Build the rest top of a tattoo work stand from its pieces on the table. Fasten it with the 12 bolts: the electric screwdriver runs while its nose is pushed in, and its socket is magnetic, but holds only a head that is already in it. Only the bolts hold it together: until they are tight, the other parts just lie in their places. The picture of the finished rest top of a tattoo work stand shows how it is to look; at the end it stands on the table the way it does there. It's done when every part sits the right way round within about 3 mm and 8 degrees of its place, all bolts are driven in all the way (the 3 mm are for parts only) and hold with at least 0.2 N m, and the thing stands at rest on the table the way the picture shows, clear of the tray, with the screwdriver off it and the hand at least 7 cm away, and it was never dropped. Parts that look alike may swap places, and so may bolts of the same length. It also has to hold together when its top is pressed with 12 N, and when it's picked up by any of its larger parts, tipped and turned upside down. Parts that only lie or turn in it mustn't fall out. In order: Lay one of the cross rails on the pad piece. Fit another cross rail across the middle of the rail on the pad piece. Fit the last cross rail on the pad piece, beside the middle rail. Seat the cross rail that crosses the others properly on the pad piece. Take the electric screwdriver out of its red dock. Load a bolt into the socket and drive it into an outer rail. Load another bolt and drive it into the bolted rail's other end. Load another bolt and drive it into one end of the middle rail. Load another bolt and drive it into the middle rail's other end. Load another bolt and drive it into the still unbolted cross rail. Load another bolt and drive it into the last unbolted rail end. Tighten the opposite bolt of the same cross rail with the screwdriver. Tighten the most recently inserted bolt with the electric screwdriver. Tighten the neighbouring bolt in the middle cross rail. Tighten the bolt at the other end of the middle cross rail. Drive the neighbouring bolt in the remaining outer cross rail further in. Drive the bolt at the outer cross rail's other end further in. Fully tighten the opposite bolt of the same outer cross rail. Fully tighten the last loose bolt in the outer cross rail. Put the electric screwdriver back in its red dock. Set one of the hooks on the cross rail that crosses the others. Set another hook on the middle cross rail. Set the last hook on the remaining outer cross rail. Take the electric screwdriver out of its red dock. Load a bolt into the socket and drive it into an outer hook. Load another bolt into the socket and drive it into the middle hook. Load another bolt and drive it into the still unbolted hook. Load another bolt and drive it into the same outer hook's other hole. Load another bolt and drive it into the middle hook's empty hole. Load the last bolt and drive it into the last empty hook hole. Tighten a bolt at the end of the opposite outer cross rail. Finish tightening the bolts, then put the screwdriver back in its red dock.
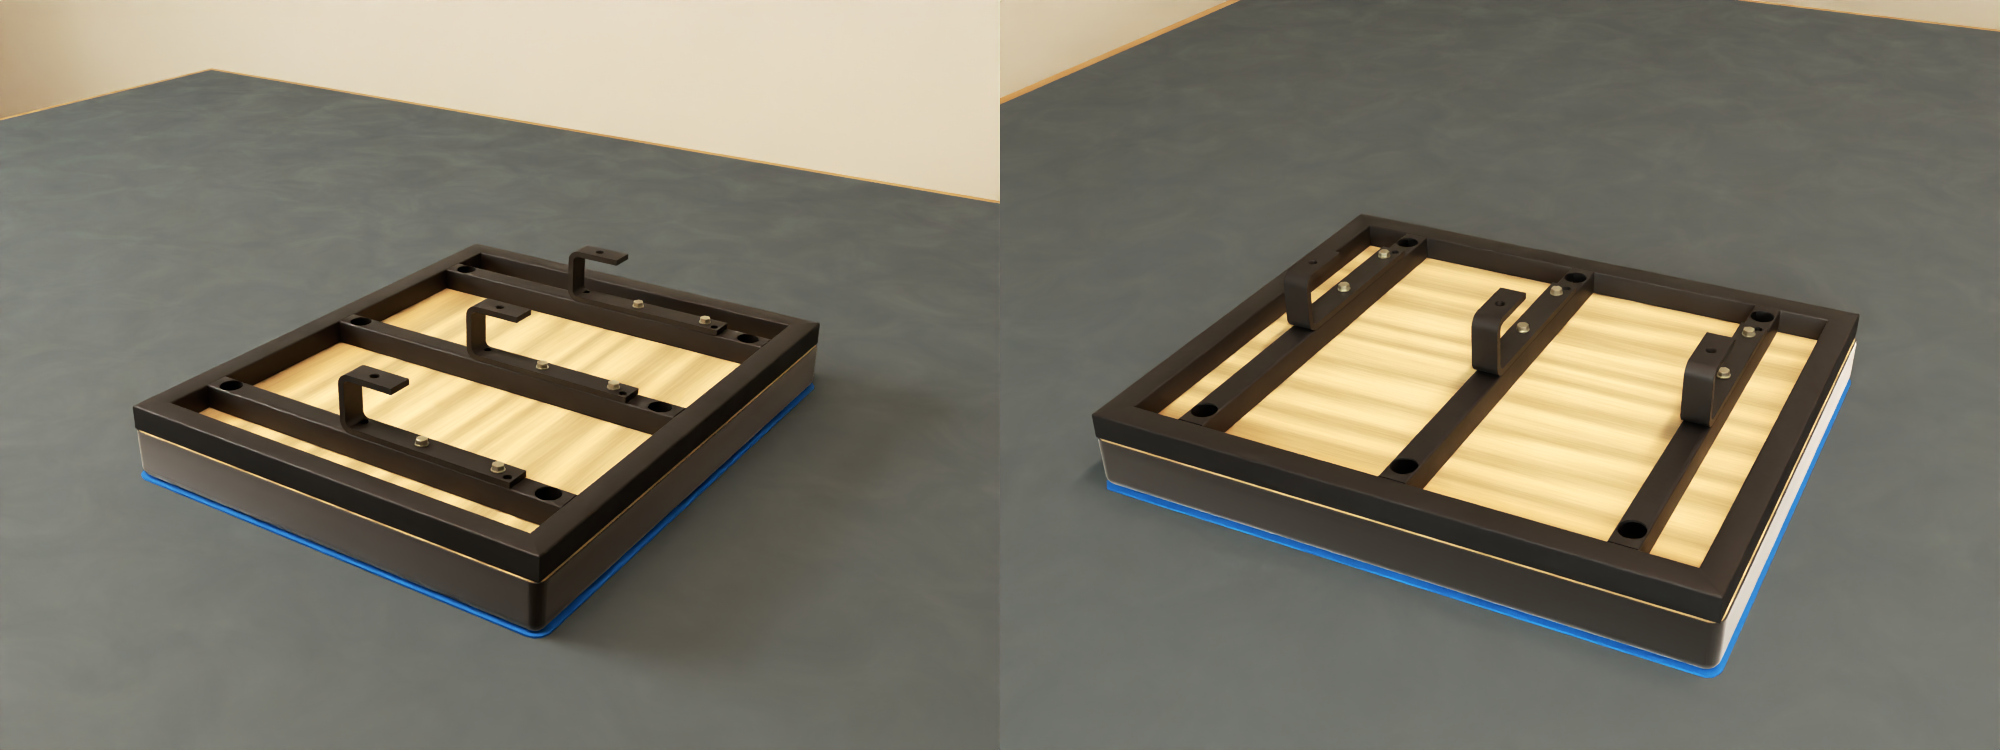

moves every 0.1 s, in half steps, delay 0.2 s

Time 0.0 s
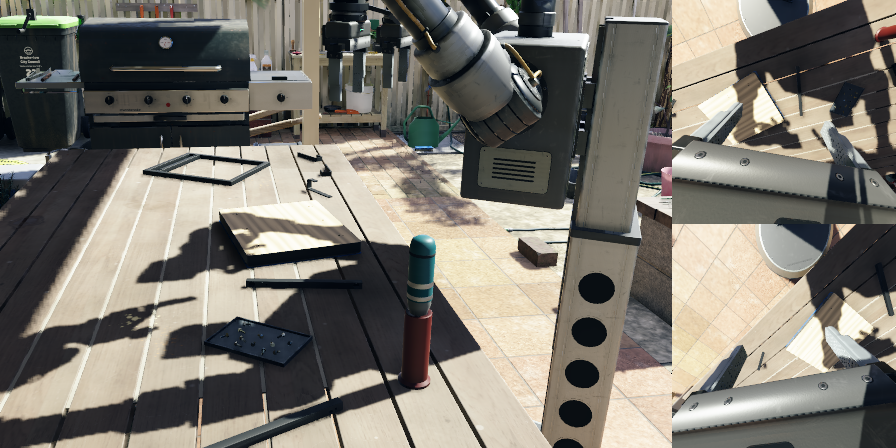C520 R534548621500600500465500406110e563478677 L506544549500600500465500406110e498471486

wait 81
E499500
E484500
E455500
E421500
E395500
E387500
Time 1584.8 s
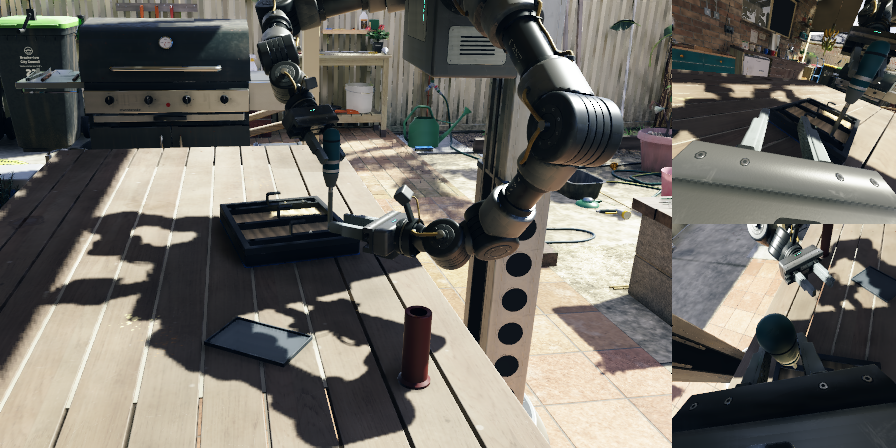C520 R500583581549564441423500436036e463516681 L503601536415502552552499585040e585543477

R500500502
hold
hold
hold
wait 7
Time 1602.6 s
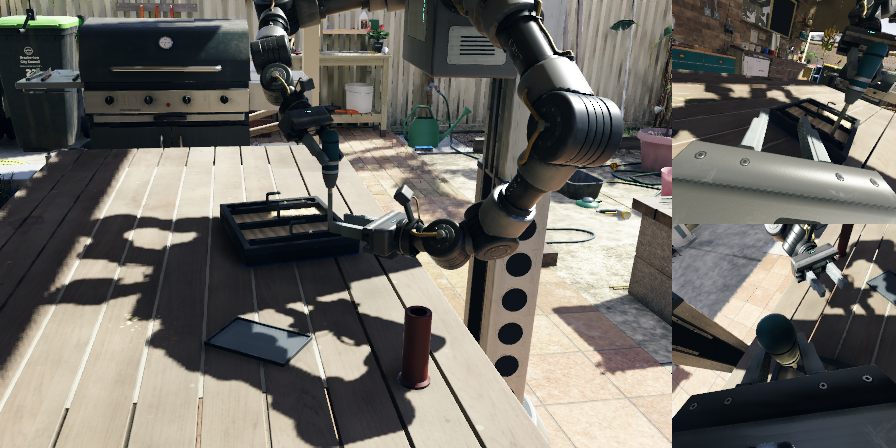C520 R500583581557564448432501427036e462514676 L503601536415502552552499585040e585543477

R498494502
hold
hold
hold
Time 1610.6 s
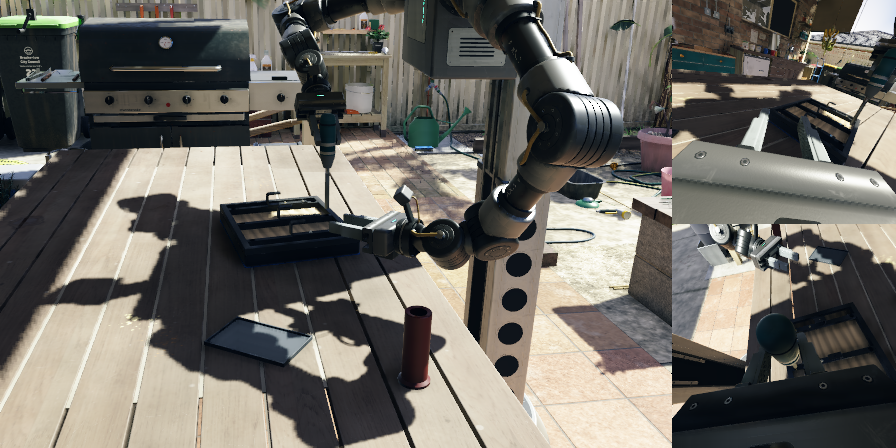C520 R497580608521564426404500472036e470520719 L502601536415502552552499585040e585543477

hold
hold
hold
hold
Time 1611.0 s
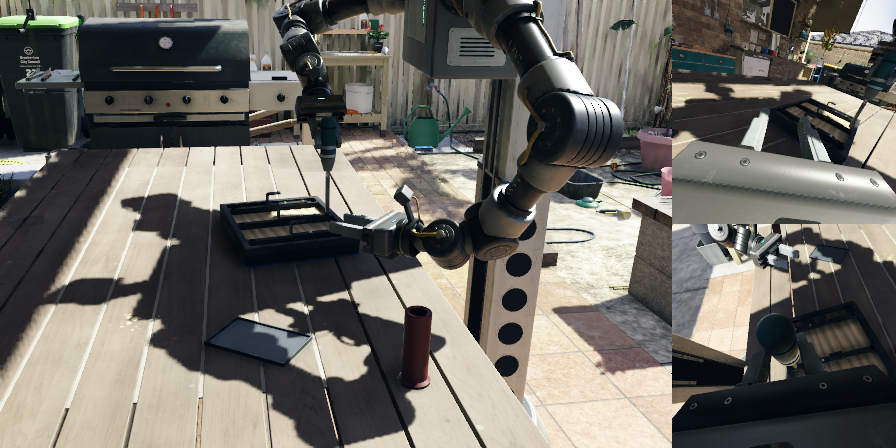C520 R497581608521564427404500472036e471521719 L503601536415502552552499585040e585544477

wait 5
R500500502
R500504502
R498508502
R498510500
R498510500
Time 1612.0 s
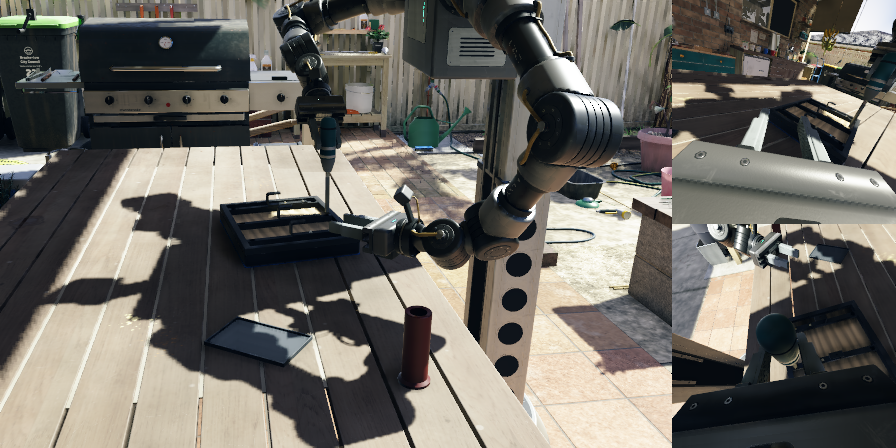C520 R497582608521564427404500472036e471522719 L503601536415502552552499585040e585544477

R500508500
R500506502
R500504502
hold
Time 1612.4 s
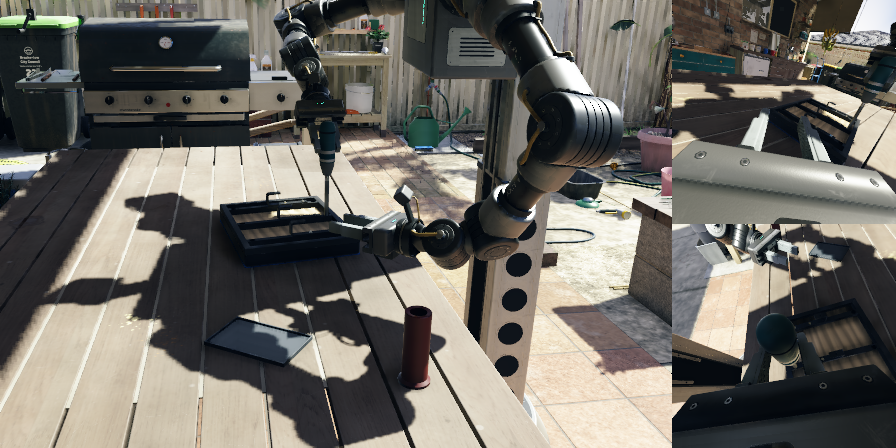C520 R497584608521564427404500472036e472523719 L503601536415502552552499585040e585544477

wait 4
R500502500
R502512500
R502514500
hold
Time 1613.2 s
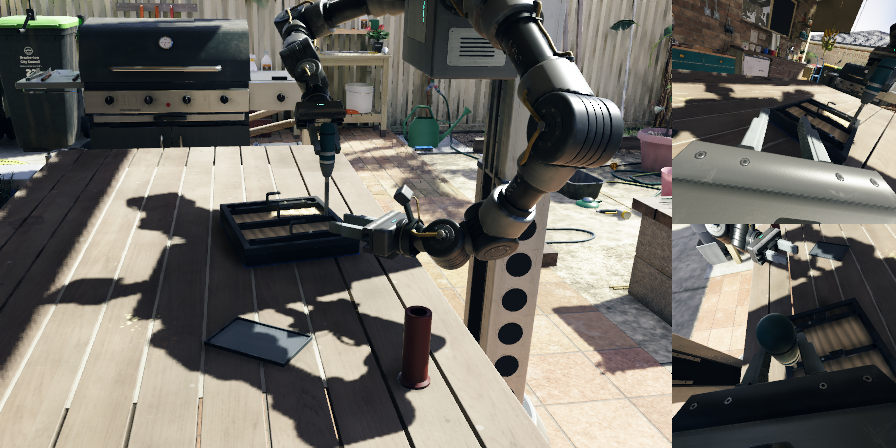C520 R497585608521564426404500472036e472524719 L503601536415502552552499585040e585544477

R500502502
hold
hold
hold
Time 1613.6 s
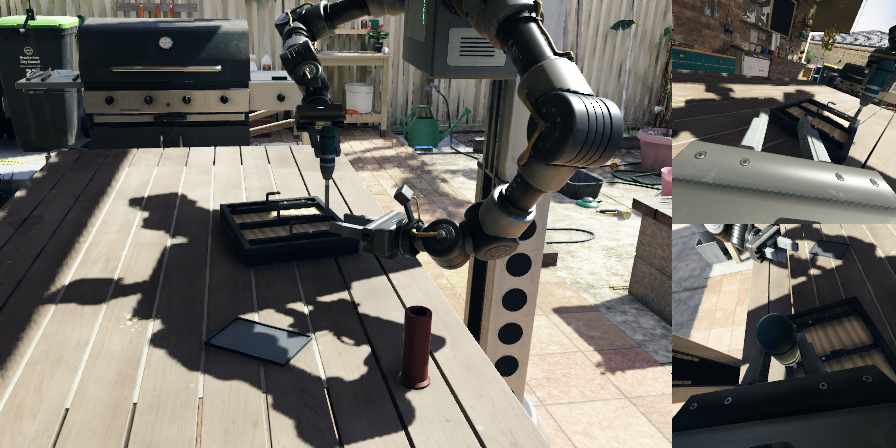C520 R497586608521564426404500473036e472525719 L503601536415502552552499585040e585544477

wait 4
R500502500500496500500
R500498500500490500500
R502496500500486500500
R500496500
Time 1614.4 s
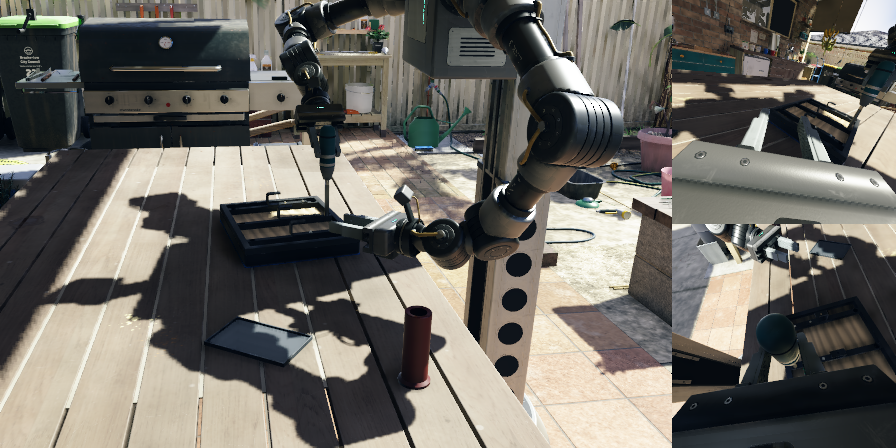C520 R497586608523564427405500470036e472525719 L503601536415502552552499585040e585544477

hold
hold
hold
hold
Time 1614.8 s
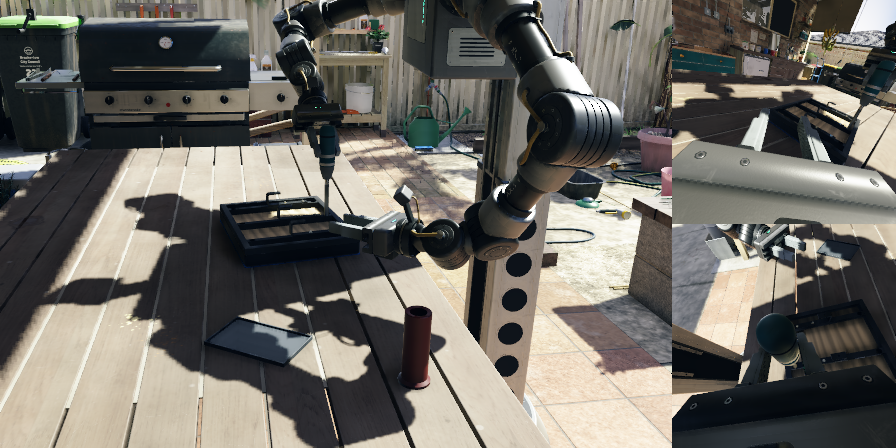C520 R497586608526564428406500466036e471524718 L503601536415502552552499585040e585544477

R500504500
R500514502
R502514502
R500500502500502500500
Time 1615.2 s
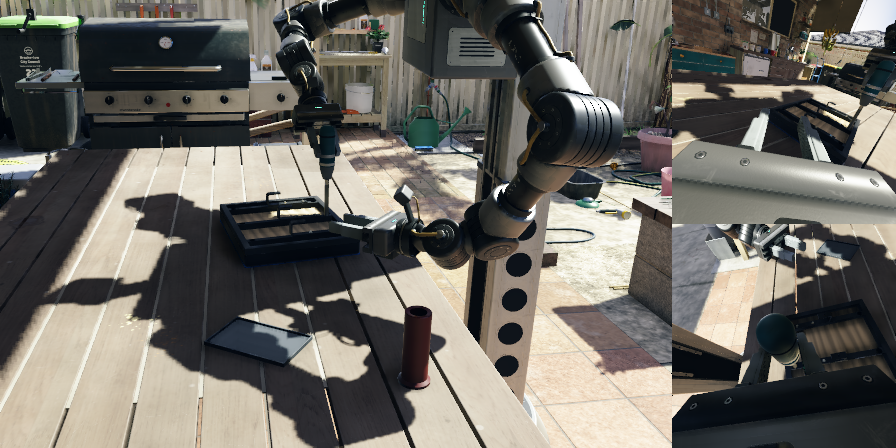C520 R497587608526564428406500466036e471524718 L503601536415502552552499585040e585543477

R500490500500504500500
R498490500
hold
hold
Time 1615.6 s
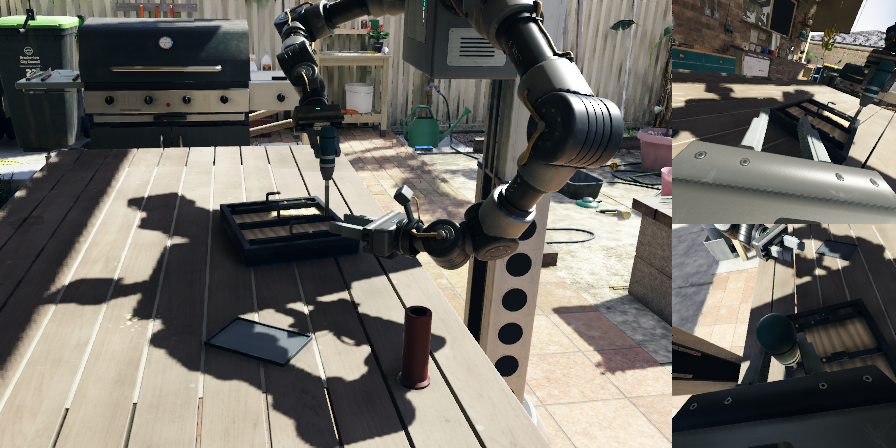C520 R497587608525564427405500468036e472524718 L502601536415502552552499585040e585544477

hold
hold
hold
hold
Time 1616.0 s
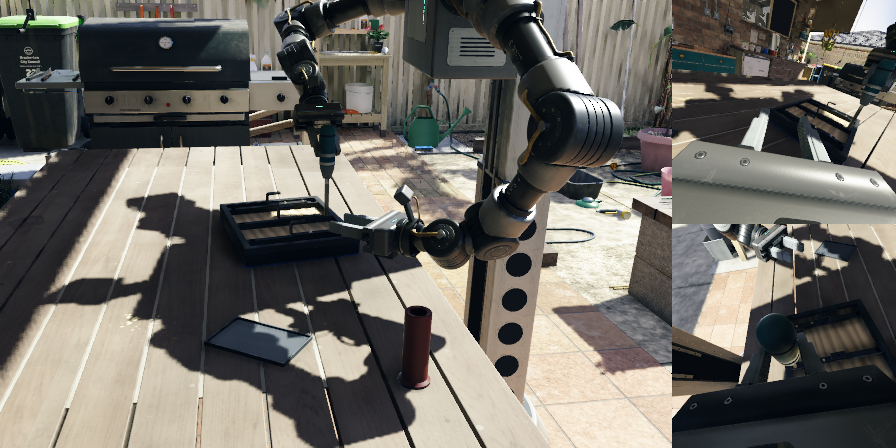C520 R497586608525564427405500468036e472524718 L503601536415502552552499585040e585544477

R500506502
R500518502500502500500
hold
R500496500
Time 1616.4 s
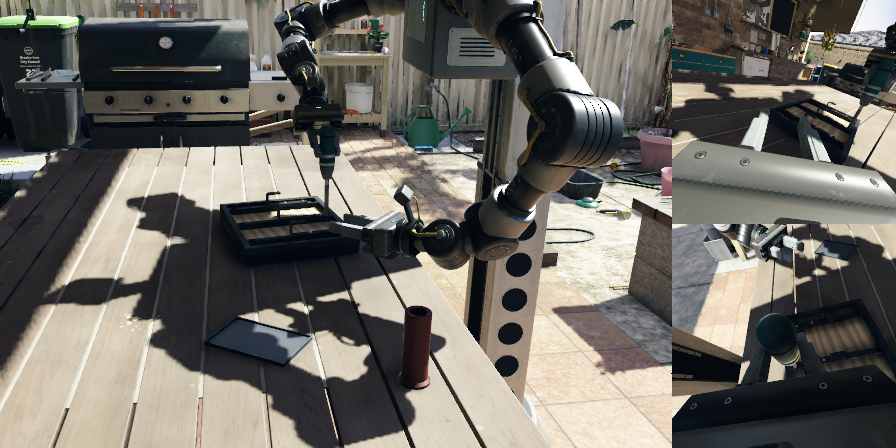C520 R497587608525564427405500468036e472525719 L503601536415502552552499585040e585544477

R500498500500500500500
hold
hold
hold
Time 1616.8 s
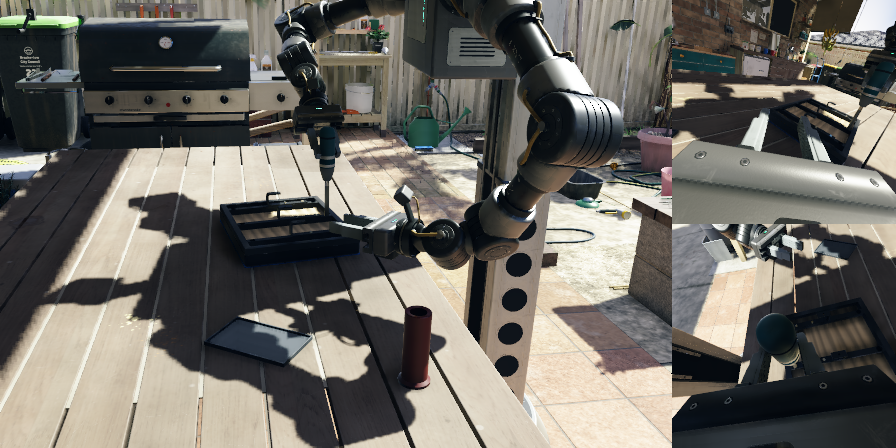C520 R497587608525564427405500468036e472525718 L503601536415502552552499585040e585544477

hold
hold
hold
R500496500500496500500
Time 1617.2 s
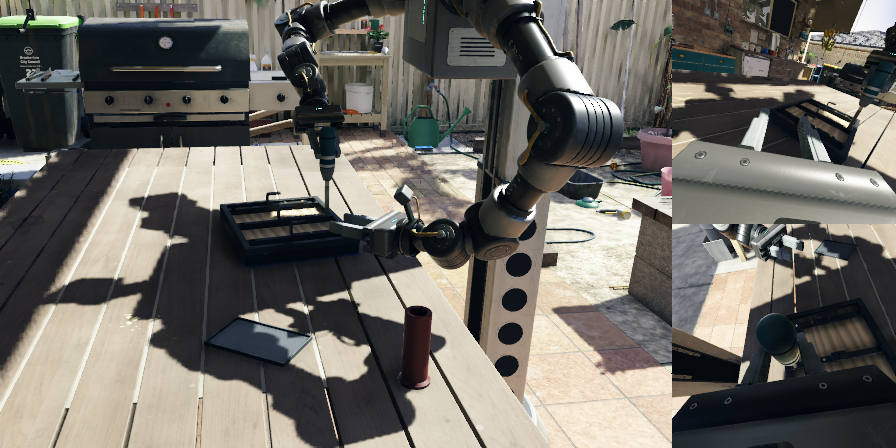C520 R497587608525564427405500468036e472525719 L503601536415502552552499585040e585544477

R500490500
R500492500500496500500
hold
hold
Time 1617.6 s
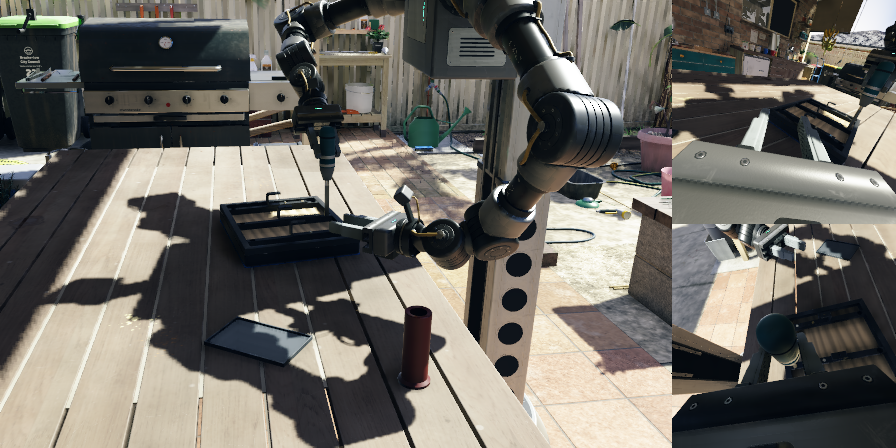C520 R497587608526564428406500466036e472525718 L502601536415502552552499585040e585544477

hold
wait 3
R500500502
R500512502
R502516500500502500500
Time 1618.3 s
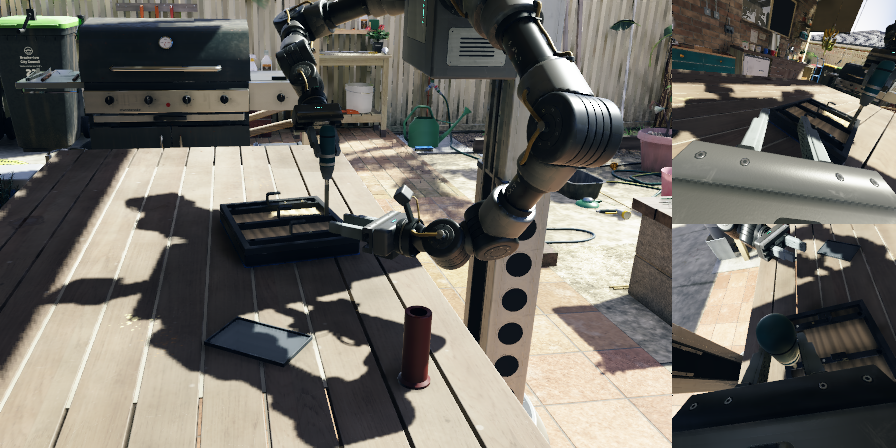C520 R497586608526564428406500466036e471524718 L503601536415502552552499585040e585544477

R500500500
R500486500500504500500
R498502500500500500500
R500504500500498500500
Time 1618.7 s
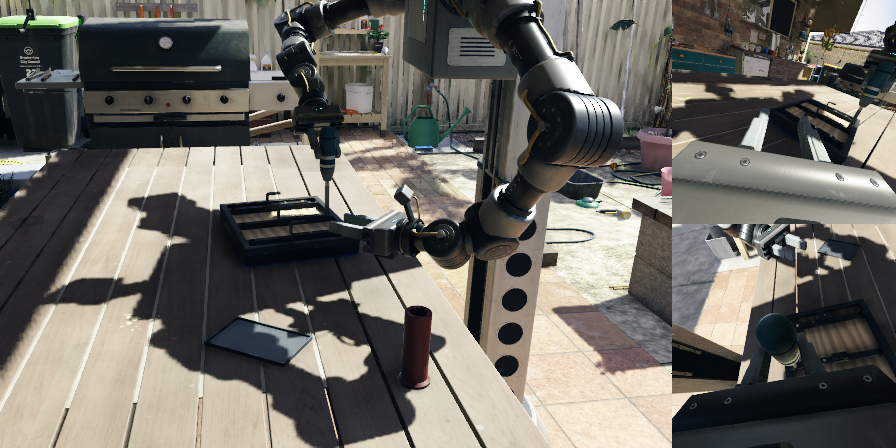C520 R497587608526564428406500466036e472525718 L503601536415502552552499585040e585544477

hold
hold
hold
hold
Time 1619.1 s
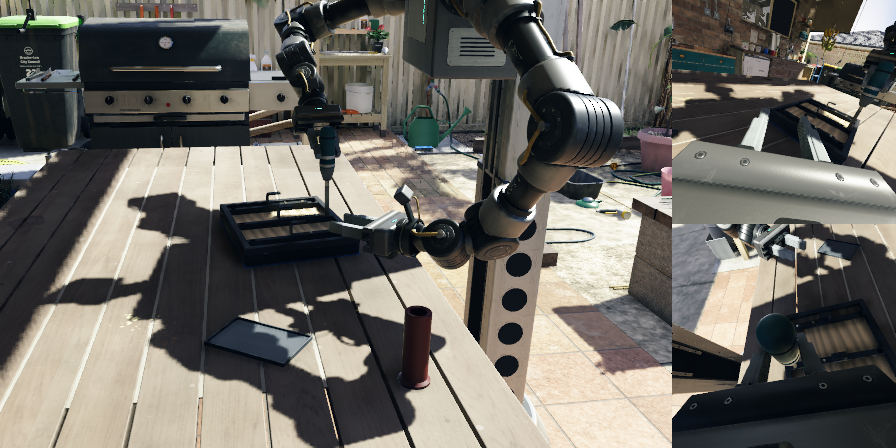C520 R497587608526564428406500466036e472525718 L503601536415502552552499585040e585544477

R500492500
R500482502
R500480502
hold
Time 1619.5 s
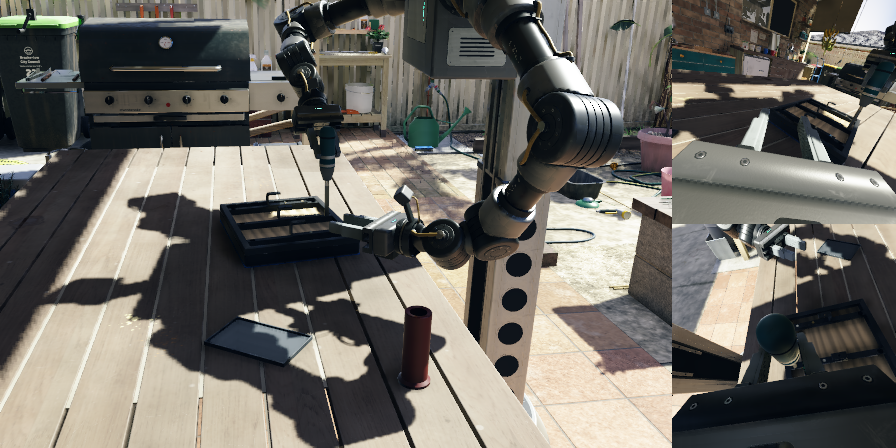C520 R497586608526564428406500466036e471524718 L502601536415502552552499585040e585544477

hold
R500498500
hold
hold
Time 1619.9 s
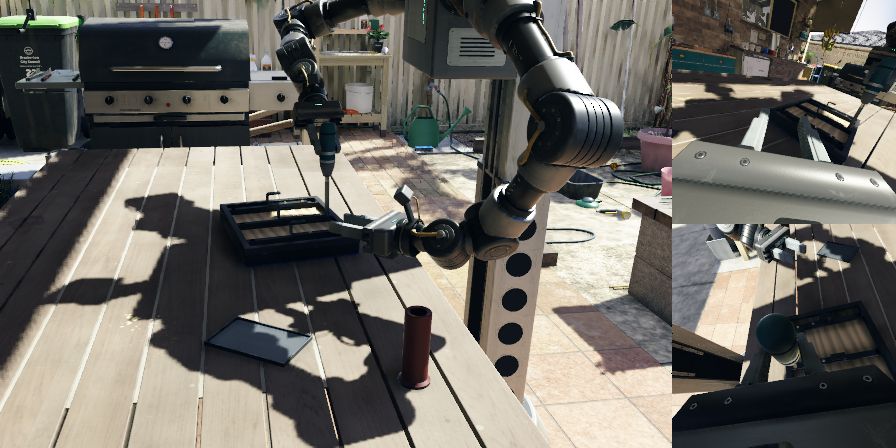C520 R497585608526564428406500466036e471523718 L503601536415502552552499585040e585544477

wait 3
R500494500
R500488500
R500482500
R498478500
R492476499
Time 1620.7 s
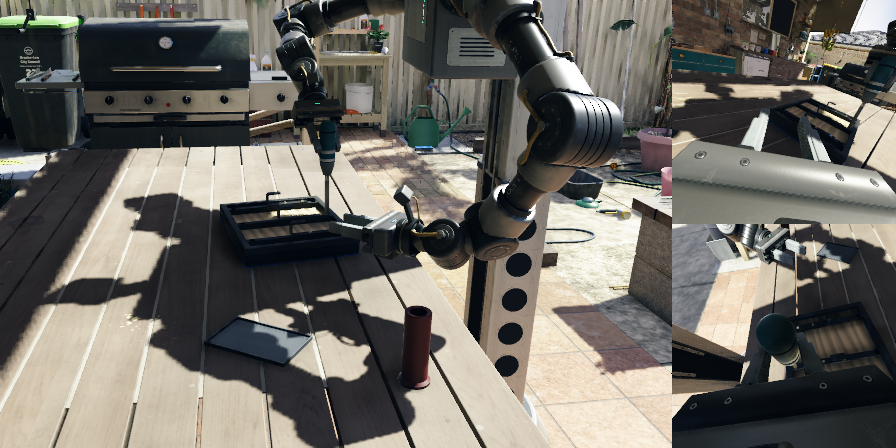C520 R497583608526564428406500466036e471522718 L503601536415502552552499585040e585544477

R485480495
R475486490
R471492489
R475496490
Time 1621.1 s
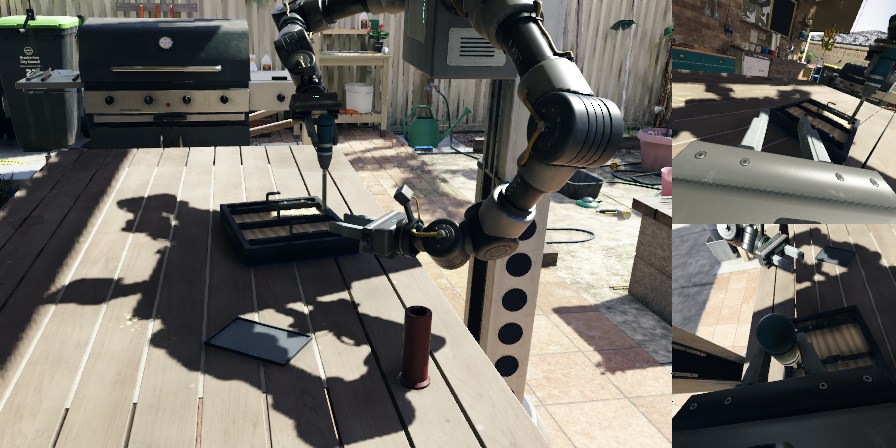C520 R494580607526564428406500466036e470519718 L503601536415502552552499585040e585544477

R483498494
hold
hold
hold
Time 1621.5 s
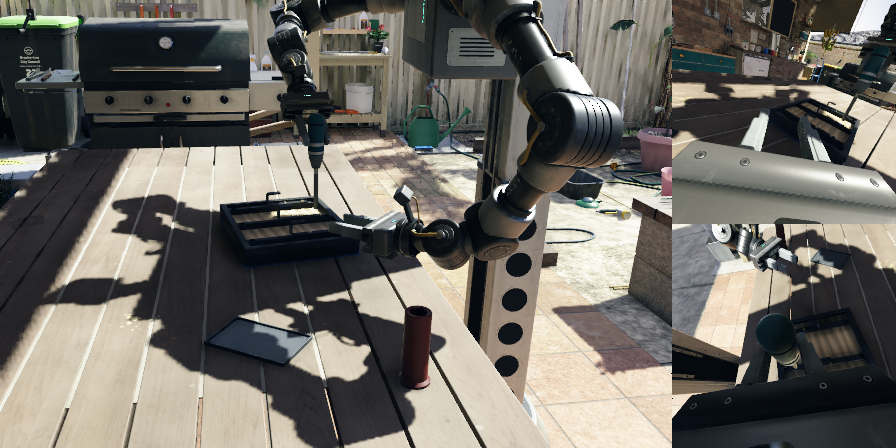C520 R490579606526564428406500466036e469518716 L503601536415502552552499585040e585544477

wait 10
R500504500
R502512502500500502500
R502518502
R502518502
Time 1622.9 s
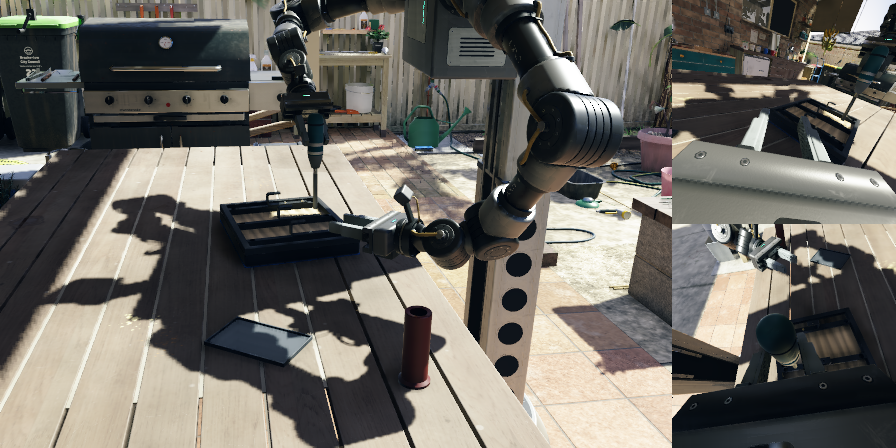C520 R490579606526564428406500466036e469519716 L503601536415502552552499585040e585544477

R500512500
hold
hold
hold
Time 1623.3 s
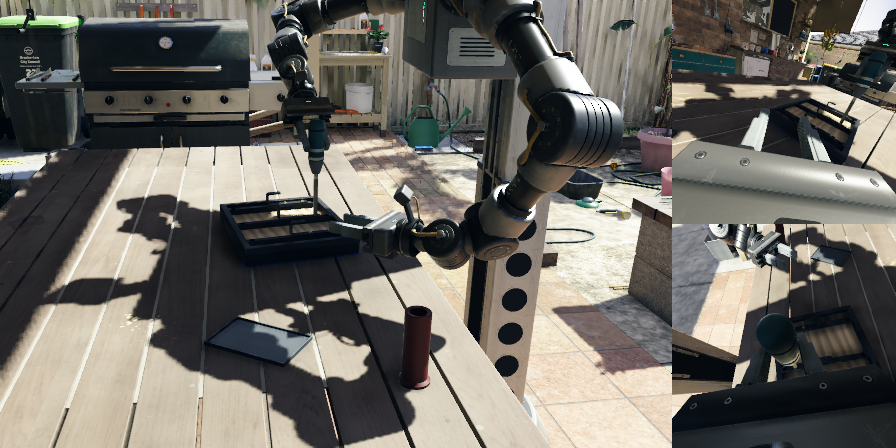C520 R491583606526564428406500466036e470521716 L503601536415502552552499585040e585544477

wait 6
R498500500
hold
R498498500
hold
R500500500
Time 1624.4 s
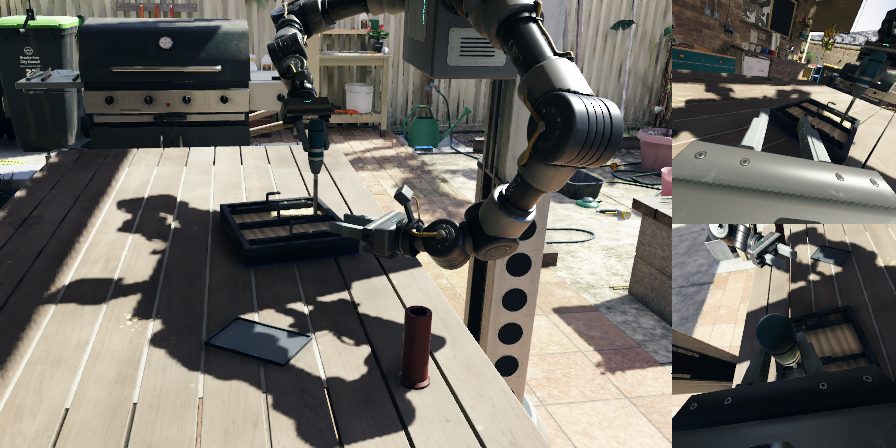C520 R490582606526564428406500466036e469521716 L503601536415502552552499585040e585544477

hold
hold
hold
hold
hold
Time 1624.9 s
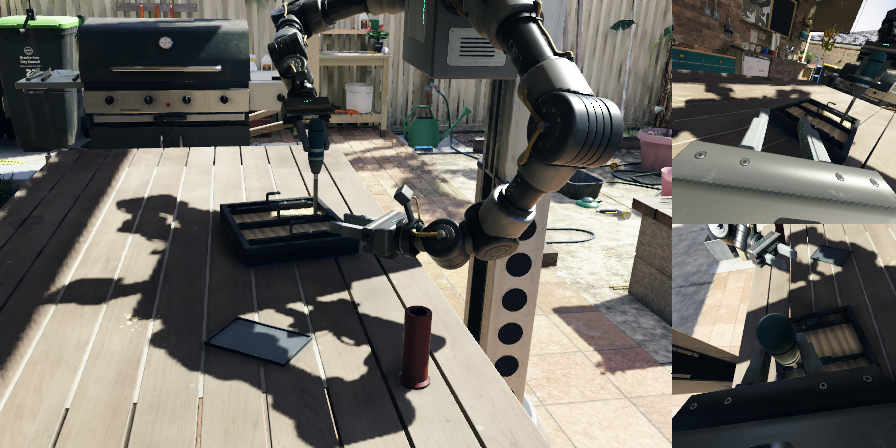C520 R491582606526564428406500466036e469521716 L503601536415502552552499585040e585544477

hold
hold
R500498500500494500500
R500496500500486500500
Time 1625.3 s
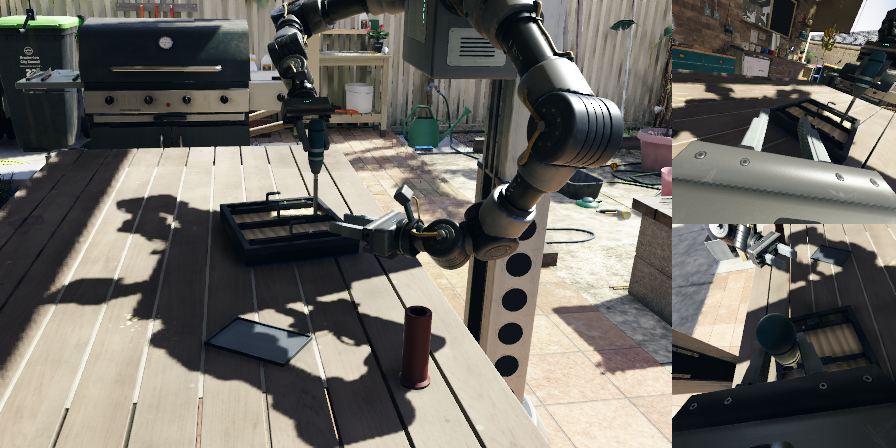C520 R491582606526564428406500466036e469521716 L503601536415502552552499585040e585544477

R500494500
R500494500500494500500
hold
hold
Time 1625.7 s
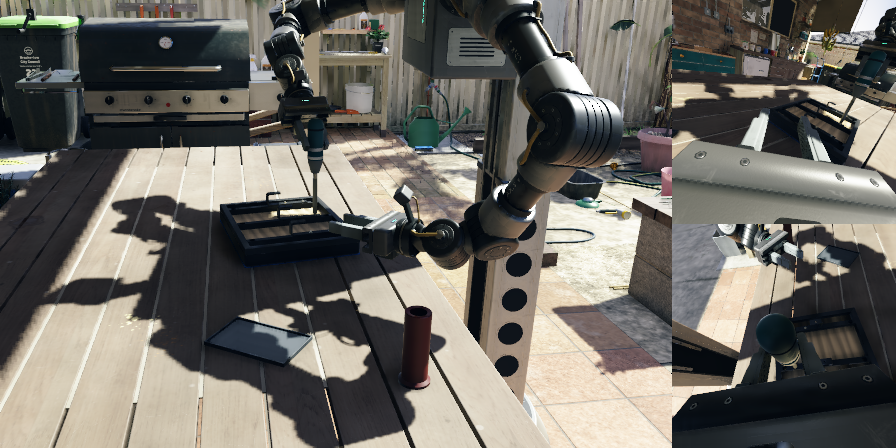C520 R490582606531564430408500460036e468519715 L502601536415502552552499585040e585544477

hold
hold
R500508500
R502518500e502508498
R502512502500502500500
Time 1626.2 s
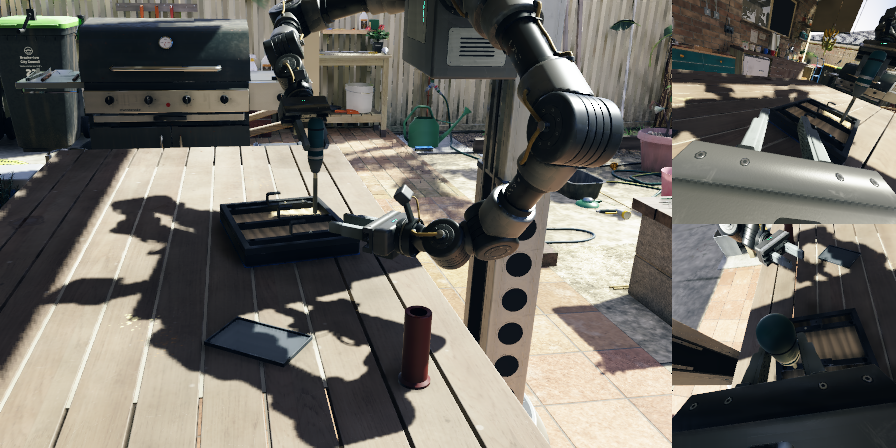C520 R490582606531564430409500460036e468519714 L503601536415502552552499585040e585544477

R502494502
R500488500500502500500
R500494500500502500500
hold
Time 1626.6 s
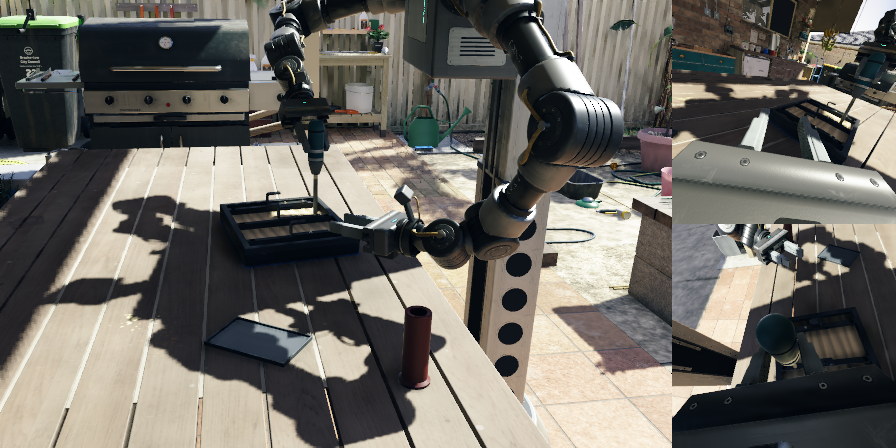C520 R491582606530564430408500460036e468519714 L503601536415502552552499585040e585544477

hold
hold
hold
hold
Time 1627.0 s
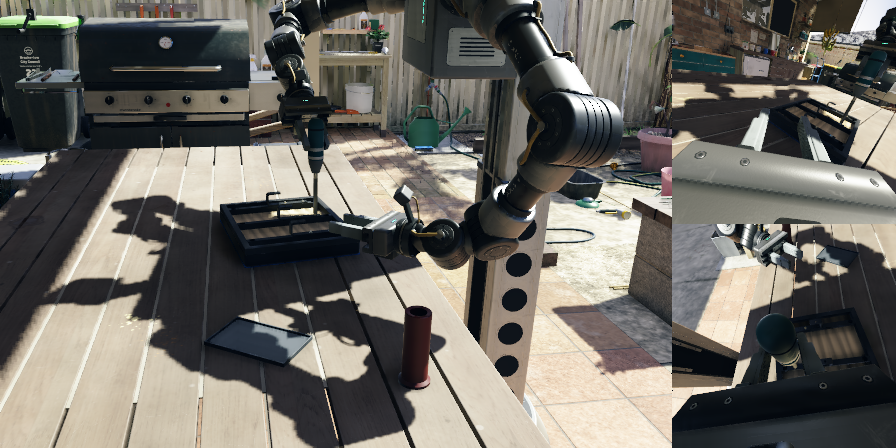C520 R491582606530564429408500461036e468519715 L503601536415502552552499585040e585544477

hold
R500506500
R500518500500502500500
R500512500
R500496502500502500500
R500488502500502500500
